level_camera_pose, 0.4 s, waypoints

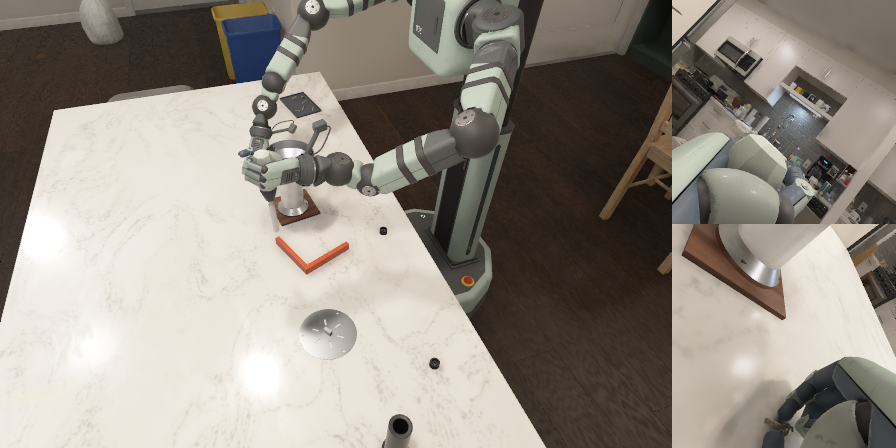R -224 855 1069, -6 100 -2, -21 -3 -98, 4, tips 14 28 90, 15 51 92, 5 37 62, -8 34 56. L -190 532 724, -94 -15 32, 29 17 94, 0, tips 29 -49 89, 17 -31 66, 4 -29 63, -7 -25 60. Base. Camera 1613, 0 70 71, 100 1 0
R444714517494600498479497402004t500500500i500500500m500500500r500500500 L452633431406485532529517594000t500500500i500500500m500500500r500500500 B500500500

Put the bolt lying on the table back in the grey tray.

R444714517494600498479497402000t501506498i501495498m500500497r500500497 L453633431406486532529517594000t498489493i499494477m501494477r499492478
